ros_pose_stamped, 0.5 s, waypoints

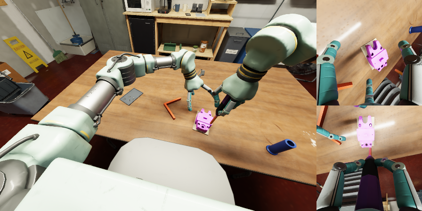R 402 -175 227, 0 1 -100, -70 -72 -1, 25, tips 0 -19 145, 19 11 145, -17 9 145. L 545 -121 112, -13 -50 -86, -6 -86 51, 142, tips 0 82 147, 70 -41 147, -71 -41 147. Base. Camera 101 15 557, 61 14 -78, 22 -98 0
right_pose: {position: {x: 0.4017, y: -0.1745, z: 0.2267}, orientation: {x: -0.926, y: 0.377, z: 0.003, w: 0.005}}
right_gripper: {position: 0.0245}
right_thumb: {thumb_x: 0.0000, thumb_y: -0.0193, thumb_z: 0.1452}
right_index: {index_x: 0.0189, index_y: 0.0112, index_z: 0.1453}
right_middle: {middle_x: -0.0171, middle_y: 0.0093, middle_z: 0.1451}
left_pose: {position: {x: 0.5450, y: -0.1210, z: 0.1120}, orientation: {x: 0.962, y: -0.045, z: -0.057, w: 0.262}}
left_gripper: {position: 0.1421}
left_thumb: {thumb_x: 0.0000, thumb_y: 0.0818, thumb_z: 0.1470}
left_index: {index_x: 0.0704, index_y: -0.0405, index_z: 0.1468}
left_middle: {middle_x: -0.0707, middle_y: -0.0407, middle_z: 0.1469}
base: {forward: 0.0000, left: 0.0000, turn_left: 0.000}

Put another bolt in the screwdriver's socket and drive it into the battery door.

right_pose: {position: {x: 0.4016, y: -0.1745, z: 0.2278}, orientation: {x: -0.926, y: 0.377, z: 0.003, w: 0.005}}
right_gripper: {position: 0.0099}
right_thumb: {thumb_x: 0.0010, thumb_y: 0.0047, thumb_z: 0.1322}
right_index: {index_x: -0.0161, index_y: -0.0088, index_z: 0.1183}
right_middle: {middle_x: 0.0149, middle_y: -0.0059, middle_z: 0.1221}
left_pose: {position: {x: 0.5478, y: -0.0947, z: 0.1083}, orientation: {x: 0.965, y: -0.056, z: -0.050, w: 0.250}}
left_gripper: {position: 0.1084}
left_thumb: {thumb_x: 0.0000, thumb_y: 0.0622, thumb_z: 0.1512}
left_index: {index_x: 0.0453, index_y: -0.0268, index_z: 0.1521}
left_middle: {middle_x: -0.0455, middle_y: -0.0270, middle_z: 0.1523}
base: {forward: 0.0000, left: -0.0001, turn_left: 0.000}
